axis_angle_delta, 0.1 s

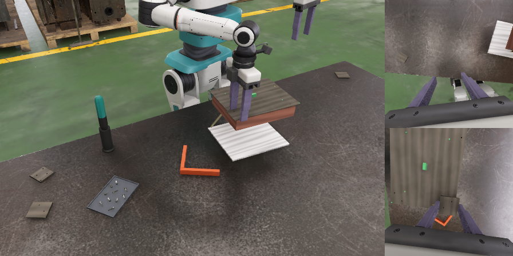R 536 -360 200, -1 -1 -100, 94 -34 0, 58. L 387 196 273, 0 0 -100, 0 -100 0, 78. Base. Camera 1108 -1078 802, -60 54 -59, 67 74 0

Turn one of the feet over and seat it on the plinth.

right position: 0.0 0.1 -0.2; rotation: 0.76 -0.65 0.03 0.5; gripper: 4.9
left position: 0.0 0.0 0.0
base: 0.0 0.0 0.0
